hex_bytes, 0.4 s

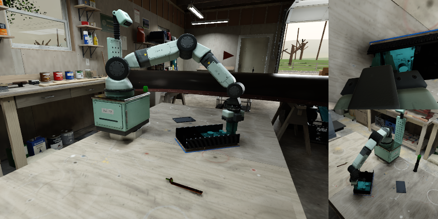R 344 354 853, 0 100 0, -97 0 -25, 16. Camera 418, 0 26 97, 100 -1 0

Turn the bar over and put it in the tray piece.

7F37F87B2800800800D4A
